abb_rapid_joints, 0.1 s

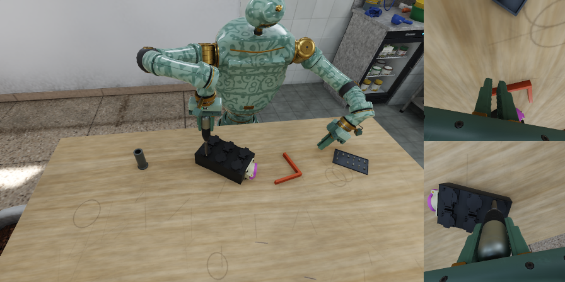R joints 127 52 -100 101 -114 117 18, 515 -277 247, 1 0 -100, -17 -99 0, 34. L joints 55 51 -36 102 121 -108 -38, 516 244 82, 3 -48 -88, 94 -27 18, 10. Torso joints 219. Base. Camera 1116 -328 797, -69 8 -72, 12 99 1
T_ROB_R: MoveAbsJ [127.5,52.4,-100.3,100.9,-113.8,117.5,18.1], vmax, fine, tool0;
T_ROB_R: g_MoveTo 34.1;
T_ROB_L: MoveAbsJ [54.8,51.0,-35.7,101.8,121.2,-107.8,-38.4], vmax, fine, tool0;
T_ROB_L: g_MoveTo 9.6;
Set_torso [219.5];
Set_base [0.0,0.0,0.0];

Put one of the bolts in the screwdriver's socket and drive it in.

T_ROB_R: MoveAbsJ [127.6,52.3,-100.3,100.8,-113.7,117.6,18.0], vmax, fine, tool0;
T_ROB_R: g_MoveTo 24.4;
T_ROB_L: MoveAbsJ [56.4,50.2,-35.7,100.1,121.3,-114.8,-55.1], vmax, fine, tool0;
T_ROB_L: g_MoveTo 9.8;
